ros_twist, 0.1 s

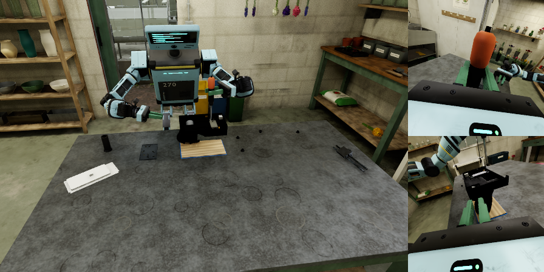R 593 -103 961, 17 97 -16, 98 -17 -1, 12. L 718 156 1146, 32 -95 0, -95 -32 0, 29. Base. Camera 1807 -1 1593, -84 10 -54, 12 99 0

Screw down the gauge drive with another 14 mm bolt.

right_twist: {linear: {x: 0.000, y: 0.000, z: 0.000}, angular: {x: 0.00, y: 0.00, z: 0.00}}
right_gripper: {position: 0.012}
left_twist: {linear: {x: 0.018, y: 0.033, z: -0.072}, angular: {x: 0.00, y: 0.00, z: 0.00}}
left_gripper: {position: 0.000}
cmd_vel: {linear: {x: 0.000, y: 0.000}, angular: {z: 0.00}}
